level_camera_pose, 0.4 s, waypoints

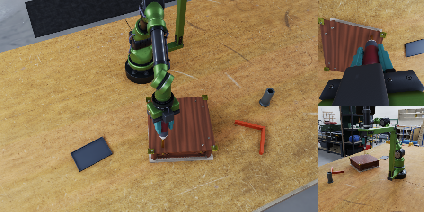R 24 855 522, 4 99 -10, -90 -1 -44, 33. Camera 1097, 1 81 58, 100 -1 0
R506714380504599490410499456033

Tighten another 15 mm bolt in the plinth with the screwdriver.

R506715381504599490410500456025
